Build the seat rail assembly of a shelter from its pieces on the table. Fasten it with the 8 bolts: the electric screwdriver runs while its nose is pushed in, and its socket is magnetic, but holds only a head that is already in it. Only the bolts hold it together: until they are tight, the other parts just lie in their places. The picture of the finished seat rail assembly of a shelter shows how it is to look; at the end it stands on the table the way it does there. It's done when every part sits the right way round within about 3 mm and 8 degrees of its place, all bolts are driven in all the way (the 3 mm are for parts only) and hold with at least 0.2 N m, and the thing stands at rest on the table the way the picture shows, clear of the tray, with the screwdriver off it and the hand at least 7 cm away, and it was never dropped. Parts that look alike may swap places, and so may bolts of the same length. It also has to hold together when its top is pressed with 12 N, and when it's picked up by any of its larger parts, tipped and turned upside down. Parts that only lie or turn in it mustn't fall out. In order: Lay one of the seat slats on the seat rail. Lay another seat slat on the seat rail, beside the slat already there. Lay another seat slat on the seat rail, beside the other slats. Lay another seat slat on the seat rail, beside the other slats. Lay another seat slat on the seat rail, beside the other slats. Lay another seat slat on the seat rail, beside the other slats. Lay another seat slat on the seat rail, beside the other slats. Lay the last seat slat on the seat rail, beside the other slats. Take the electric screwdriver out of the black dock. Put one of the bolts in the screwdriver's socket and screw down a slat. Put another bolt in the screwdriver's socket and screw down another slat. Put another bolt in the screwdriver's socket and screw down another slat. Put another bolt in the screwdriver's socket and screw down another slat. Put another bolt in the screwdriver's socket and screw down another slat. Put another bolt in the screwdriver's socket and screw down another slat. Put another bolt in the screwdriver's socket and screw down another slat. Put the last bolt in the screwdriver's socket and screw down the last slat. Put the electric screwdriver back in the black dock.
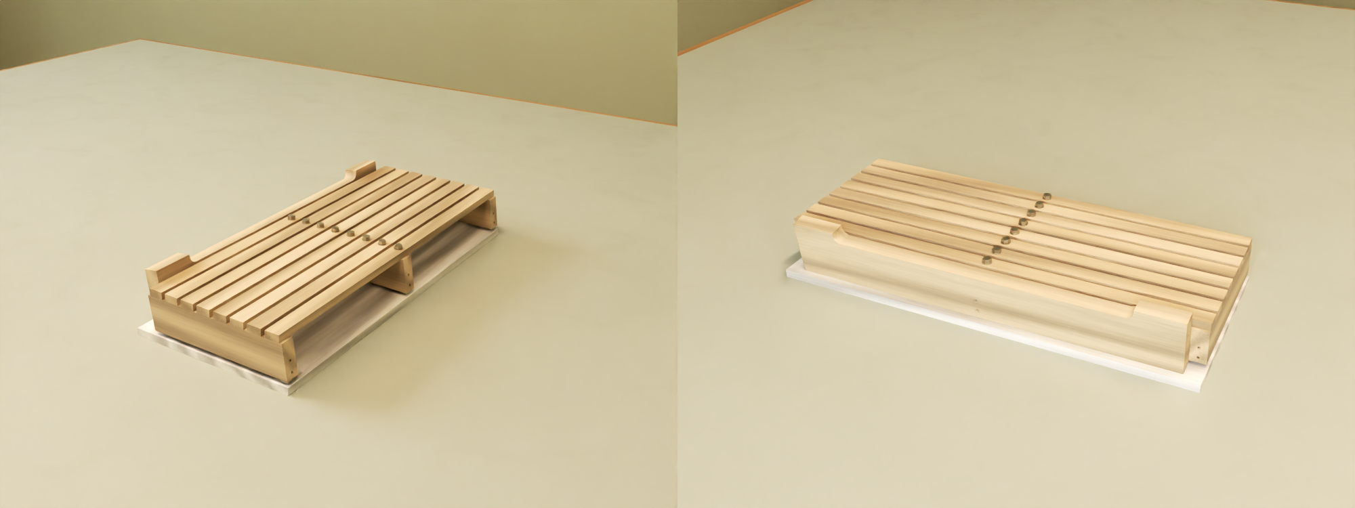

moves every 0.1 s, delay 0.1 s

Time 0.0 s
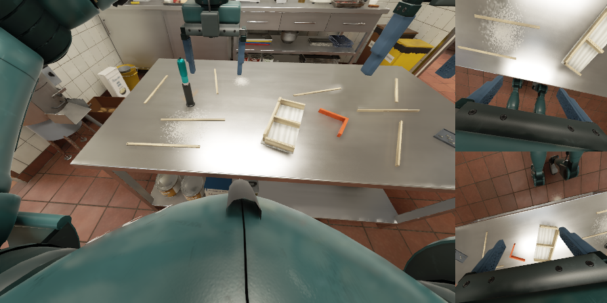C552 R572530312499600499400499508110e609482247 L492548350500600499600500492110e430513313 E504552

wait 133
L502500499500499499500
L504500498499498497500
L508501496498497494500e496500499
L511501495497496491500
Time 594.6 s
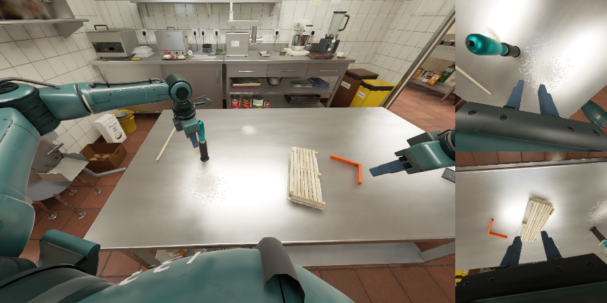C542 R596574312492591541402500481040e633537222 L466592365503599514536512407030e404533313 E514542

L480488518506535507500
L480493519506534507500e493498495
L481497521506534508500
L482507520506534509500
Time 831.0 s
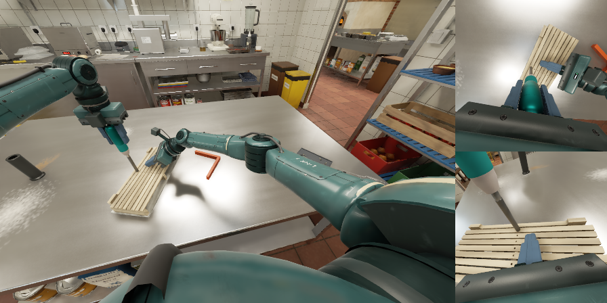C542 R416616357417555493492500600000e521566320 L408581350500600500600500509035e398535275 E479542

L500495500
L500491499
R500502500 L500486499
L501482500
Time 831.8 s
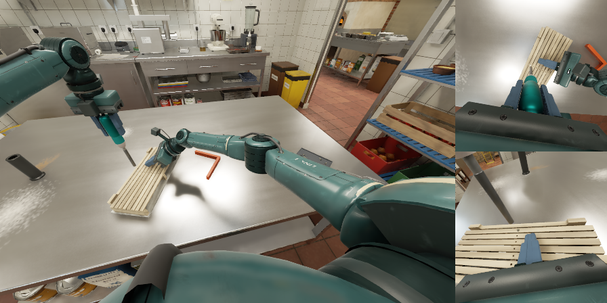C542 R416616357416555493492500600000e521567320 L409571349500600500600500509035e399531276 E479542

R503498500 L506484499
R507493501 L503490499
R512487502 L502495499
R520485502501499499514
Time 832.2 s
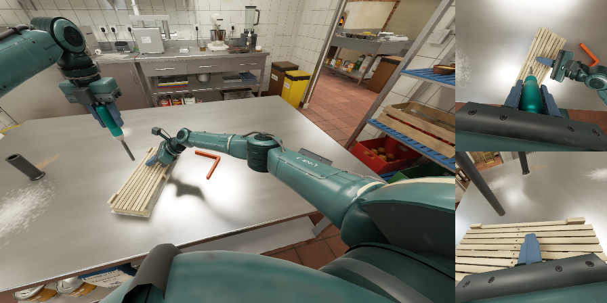C542 R417615357417555493492500600000e523566321 L412564349500600500600500509035e401527276 E479542

R528486501502499497511
R537490501503498496500
R544495501503497495500
R548501502504497493500e542484509
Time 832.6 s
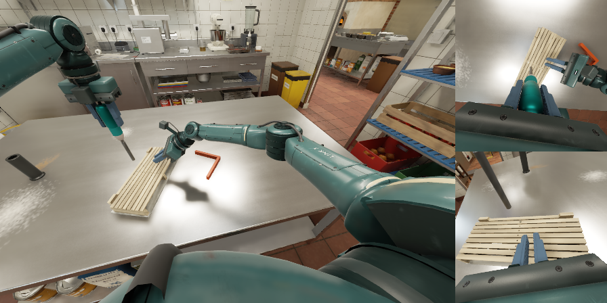C542 R429609358419558494491497600011e537561327 L412564349500600500600500509035e401527276 E479542

R550503503504497493500 Le500497499
R551503504504496493500
R552503505504496493500
R552503505504496492500
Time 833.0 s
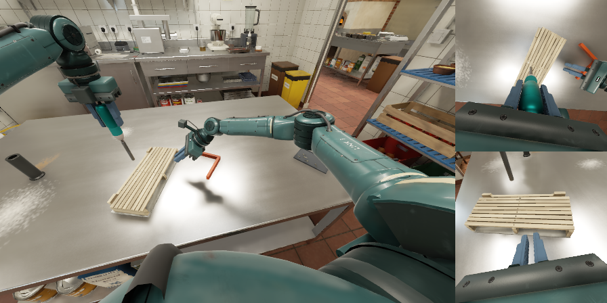C542 R450610359425566494486492599011e555554329 L412563349500600500600500509035e401526276 E479542

R551502505504495492500
R551501504504495493500e533488495 L500499500
R552502503504496493500
R552503502504496492500
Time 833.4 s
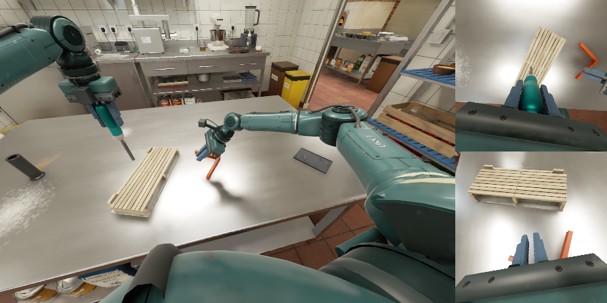C542 R472610361433574494479488597011e570550327 L412563349500600500600500509035e401526276 E479542

R552503502504496492500
R552503503503495493500
R551503502503495493500e527492487
R550504502503496492500
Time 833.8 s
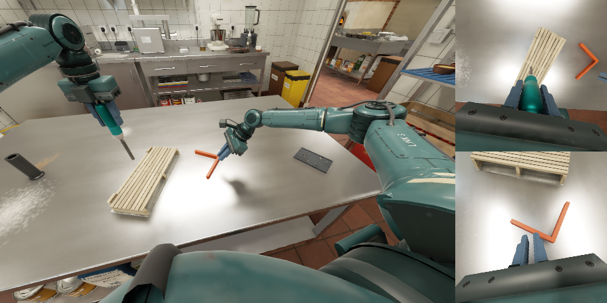C542 R494611362441581495472485595011e584546323 L412563349500600500600500509035e401526276 E479542

R550504504503496492500
R550504505503495493500
R550502505503495493500
R550501503503495492500
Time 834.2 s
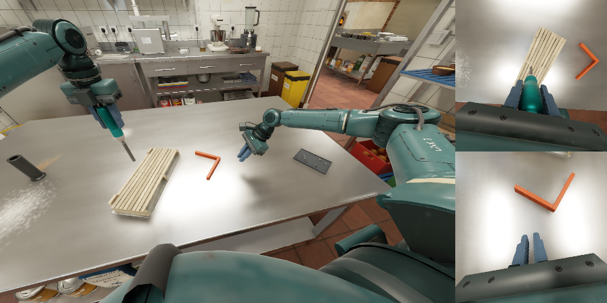C542 R515615364451587496464484592011e595546317 L412565349500600500600500509035e401527276 E479542

R549500503503496492500
R550501504503496493500
R551502505502495493500
R552503504502495492500
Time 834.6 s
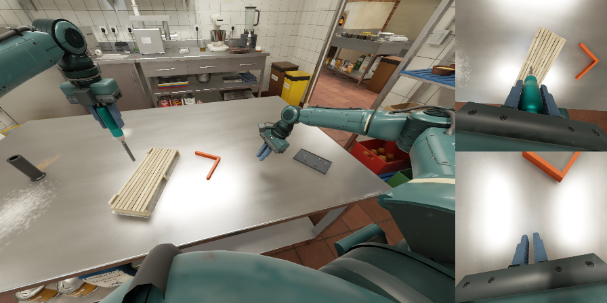C542 R537615365460592497456484588011e603544310 L412565349500600500600500509035e401527276 E479542

R551502504502495492500e512495488
R551502503502495492500
R552502503502495492500
R553503502502495492500
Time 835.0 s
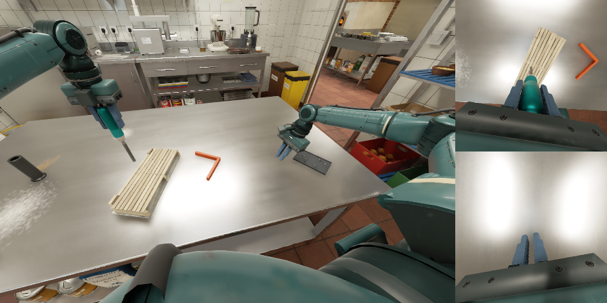C542 R559616367471596497448487584011e608544305 L412565349500600500600500509035e401527276 E479542

R552502503502495493500
R551501503502495493500
R550501502501495492500
R550501502501495492500
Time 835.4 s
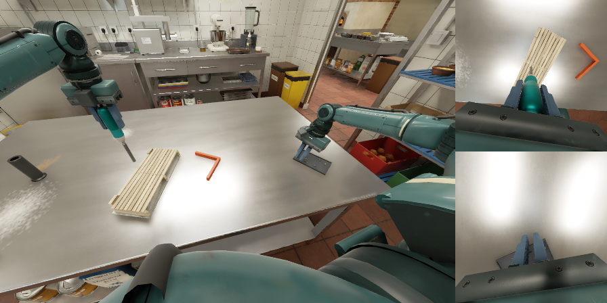C542 R581617368482598498440490580011e613544300 L412565349500600500600500509035e401527276 E479542

R551502503501495492500
R550502504501495493500
R544502503501496493500
R535501502501497494500
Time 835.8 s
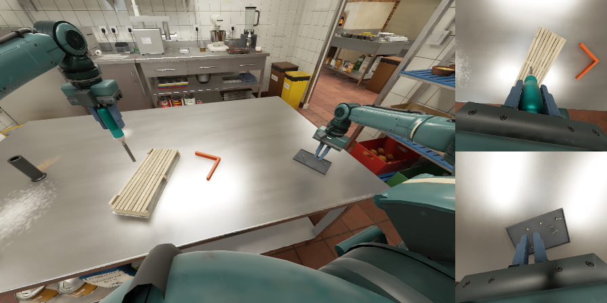C542 R602618369493600498434496575011e614544298 L412565349500600500600500509035e401527276 E479542

R524500502501498496500
R514500501501498498500
R506500500500499499500
hold
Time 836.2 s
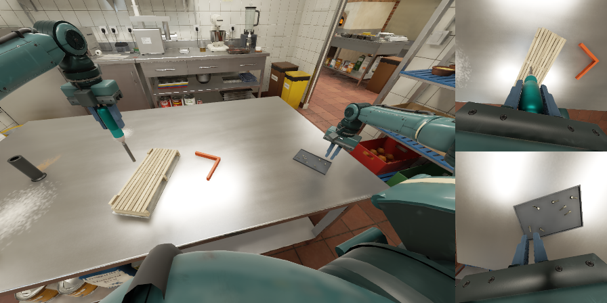C542 R613618370498600500431499572011e614544297 L412565349500600500600500509035e401527276 E479542

hold
hold
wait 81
R500501500500500500503
R500504501
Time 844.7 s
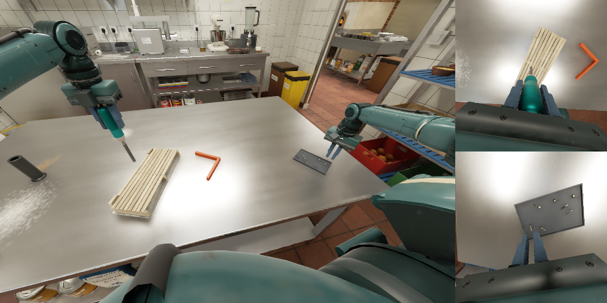C542 R614618370499600499431500572011e614544297 L412565349500600500600500509035e401527276 E479542

R501508502
R501514502501500500496
R501517501
R501516500
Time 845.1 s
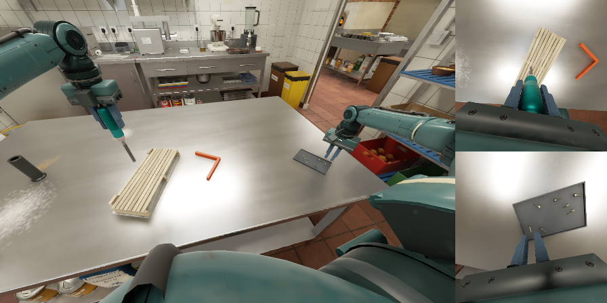C542 R614622370499600500431499572013e614545298 L412565349500600500600500509035e401527276 E479542

R500513501
R500509501
R500504500
hold
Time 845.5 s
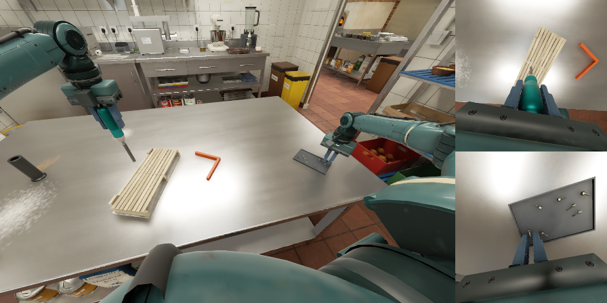C542 R614627371499600500431499572010e612547300 L412565349500600500600500509035e401527276 E479542

hold
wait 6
R500501500
hold
R500502500
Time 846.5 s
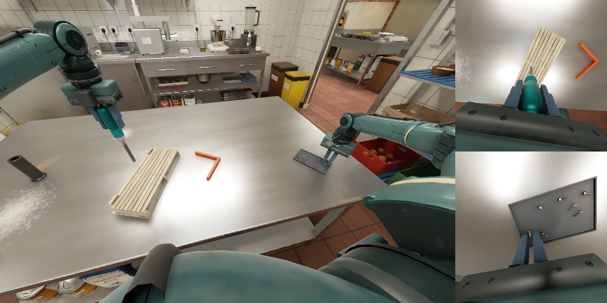C542 R614628371499600500431499572010e612547300 L412565349500600500600500509035e401527276 E479542

R501503499
R501503499
R500503500
R500503500
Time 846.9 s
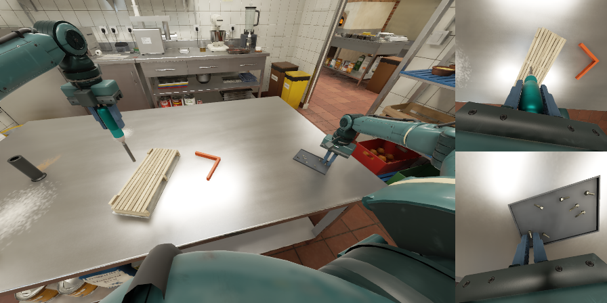C542 R614629370499600500431499572010e612547300 L412565349500600500600500509035e401527276 E479542

R500503500
R500500500
hold
hold
hold
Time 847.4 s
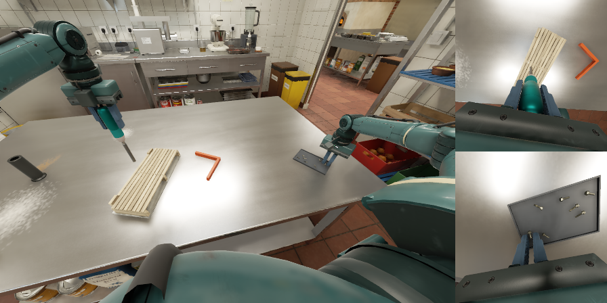C542 R614629370499600500431499572010e612547300 L412565349500600500600500509035e401527276 E479542

hold
hold
hold
hold
R500500500500500500490
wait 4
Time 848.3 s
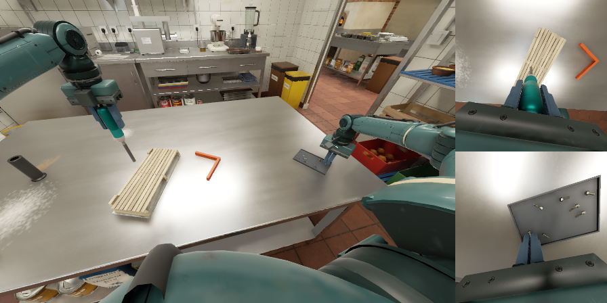C542 R614629370499600500431499572002e612547300 L412565349500600500600500509035e401527276 E479542

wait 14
R500496500 L505499500
R500492500 L510499500
R499485500 L520499500
R496480499500501501500 L528499500
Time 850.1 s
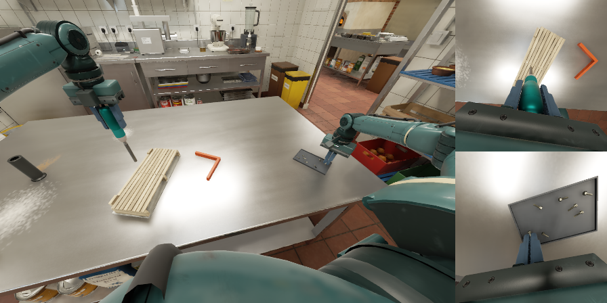C542 R614627370499600500431499572002e612547300 L414565349500600500600500509035e401527277 E479542

R487479498499502503500 L537499501
R476482497499503506500 L542499501
R464488496498504509500 L545499501
R456494494498505512500 L545498501
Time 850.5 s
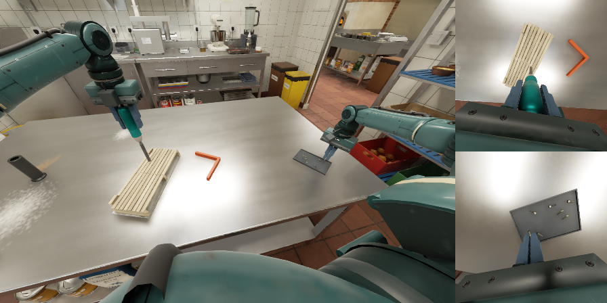C542 R609619370495600500433497574002e614545297 L428565349500600500600500509035e406528279 E479542

R449497493498506514500 L541498501e519495509
R447498493498507514500 L535499500
R446498493497507514500 L525499500
R447498492497506514500 L516500500
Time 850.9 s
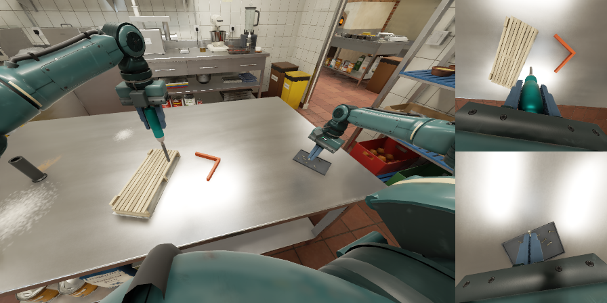C542 R588618367476597498441487580002e614545297 L445566350500600500600500509035e414528283 E479542

R447497493496506514500 L507499500
R446497493496506514500
R446497493496506514500
R448497493496506514500 L500499500
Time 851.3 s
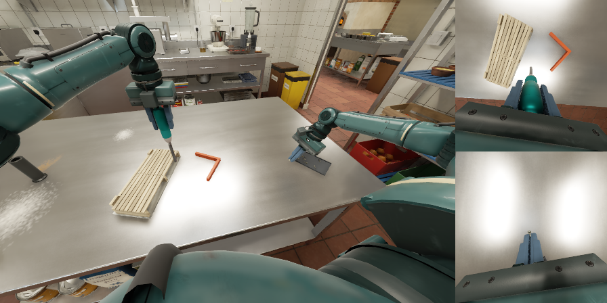C542 R565617364457590496452481586002e613546299 L450566350500600500600500509035e416528284 E479542

R449496493496505514500
R450497493495505513500
R449497493495505513500e491505511
R448497494495505514500
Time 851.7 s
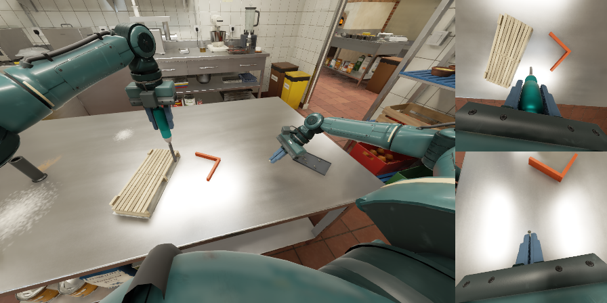C542 R543616361440580495463479591002e610549302 L450566350500600500600500509035e416528284 E479542

R448496494495505514500
R449496493494505514500
R449496493494504513500
R449496493494504513500
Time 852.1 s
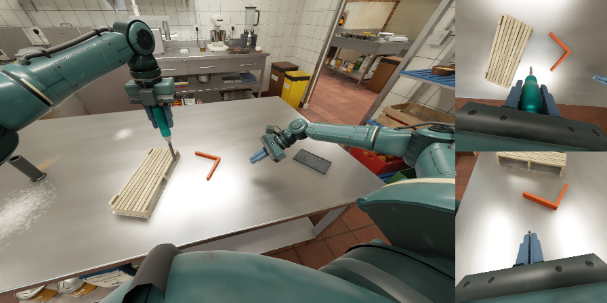C542 R521614359425566494474480595002e606552307 L450565350500600500600500509035e416527284 E479542

R448496493494504513500e482514513
R449496493493504513500
R449496493493503514500e478528507
R450497493493503514500e476538502
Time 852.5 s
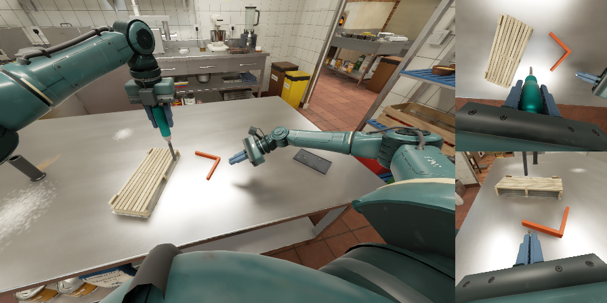C542 R499612356414550493483485597002e598558312 L450565350500600500600500509035e416527284 E479542

R450497494493503513500e474539501
R450496495493503513500e471538500
R451495493493502513500e468536497
R455496492494502512500e468533495
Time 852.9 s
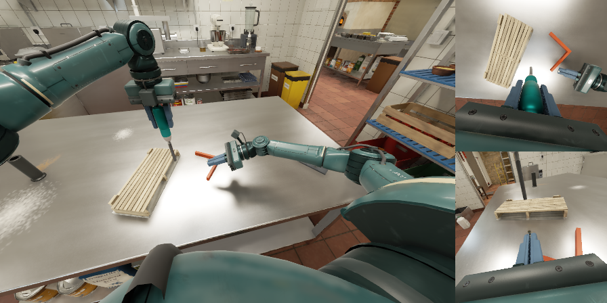C542 R477610353405531492489493599002e586574313 L450565350500600500600500509035e416527284 E479542

R461496494495502509500
R466496496496501506500
R474496497
R481497497500500501500
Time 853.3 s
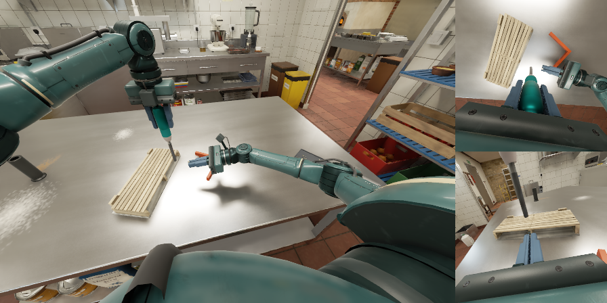C542 R460609351402517492492500600002e574585312 L450565350500600500600500509035e416527284 E479542

R489498499
R493499499
R497499500
hold
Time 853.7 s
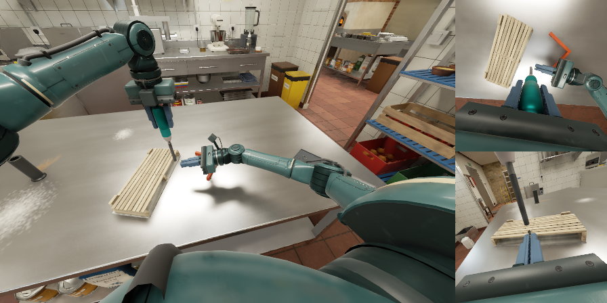C542 R454608350402516492492500600002e569585313 L450565350500600500600500509035e416527284 E479542

hold
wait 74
R499500499
R497500499
R494499498
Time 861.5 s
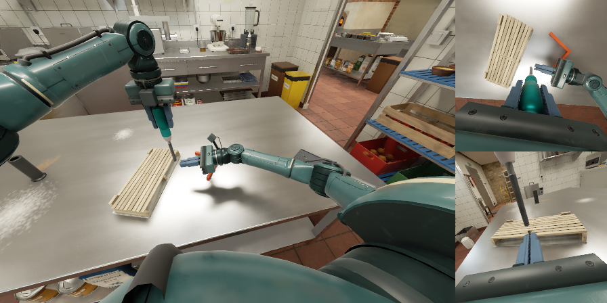C542 R454608350402516492492500600002e569585314 L450565350500600500600500509035e416527284 E479542

R493498498
R493498498
R495498498
R497499499
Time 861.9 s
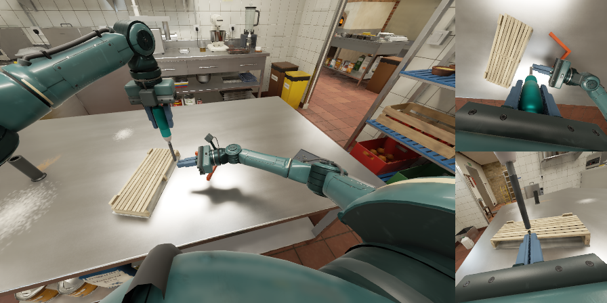C542 R451607349402516492491500600002e567585314 L450565350500600500600500509035e416527284 E479542

R498499500
R498499500
hold
R500499499
